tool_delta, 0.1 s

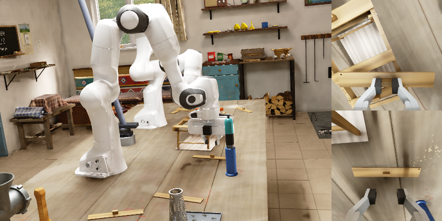R 152 504 1575, 0 100 0, 89 0 -45, 36. L 81 405 1875, -19 96 -19, -69 1 72, 17. Camera 579, -2 22 98, 100 9 0

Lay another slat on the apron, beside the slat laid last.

L471476496508504475483
